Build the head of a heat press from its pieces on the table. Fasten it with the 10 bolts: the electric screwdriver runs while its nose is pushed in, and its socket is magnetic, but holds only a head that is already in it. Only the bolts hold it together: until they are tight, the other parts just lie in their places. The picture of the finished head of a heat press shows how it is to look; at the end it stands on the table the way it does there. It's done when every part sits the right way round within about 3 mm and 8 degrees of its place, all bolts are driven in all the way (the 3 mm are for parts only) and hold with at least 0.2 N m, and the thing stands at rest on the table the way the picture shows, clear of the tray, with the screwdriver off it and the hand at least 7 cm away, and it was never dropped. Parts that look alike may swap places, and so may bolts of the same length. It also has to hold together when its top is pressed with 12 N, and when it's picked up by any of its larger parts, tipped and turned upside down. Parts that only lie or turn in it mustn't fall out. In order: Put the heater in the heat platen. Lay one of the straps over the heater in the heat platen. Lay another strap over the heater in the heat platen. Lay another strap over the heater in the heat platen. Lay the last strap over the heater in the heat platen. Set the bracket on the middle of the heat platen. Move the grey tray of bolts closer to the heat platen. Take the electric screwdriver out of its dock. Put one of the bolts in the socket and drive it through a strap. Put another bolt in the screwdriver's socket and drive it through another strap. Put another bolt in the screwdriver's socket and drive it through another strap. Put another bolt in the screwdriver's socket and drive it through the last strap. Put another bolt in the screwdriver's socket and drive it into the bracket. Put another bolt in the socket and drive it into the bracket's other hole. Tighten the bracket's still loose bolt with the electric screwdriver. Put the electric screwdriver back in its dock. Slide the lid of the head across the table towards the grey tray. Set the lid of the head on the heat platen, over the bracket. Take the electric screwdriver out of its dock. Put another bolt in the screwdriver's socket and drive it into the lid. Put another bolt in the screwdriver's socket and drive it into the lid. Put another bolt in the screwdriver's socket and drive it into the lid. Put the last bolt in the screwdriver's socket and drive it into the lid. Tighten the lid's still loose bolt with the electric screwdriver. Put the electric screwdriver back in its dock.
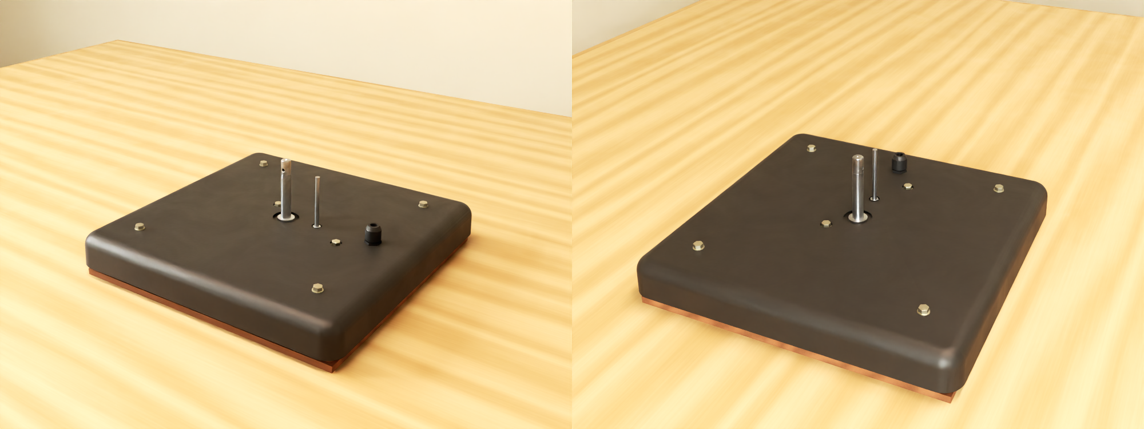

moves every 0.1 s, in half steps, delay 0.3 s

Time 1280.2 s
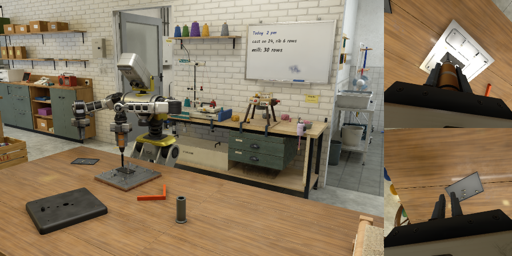C513 R323631725500600499592500461014e298596790 L402622658500600500598500479035e475567657

L502500499
hold
L502502499
L502504499
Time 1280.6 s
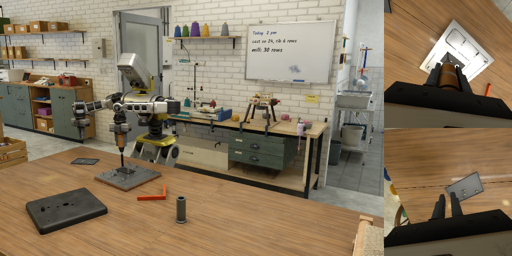C513 R323631725500600499592500461014e298596790 L402622658501600500598499479035e473567657

L502506499
L500508500
L500508500
L500508500
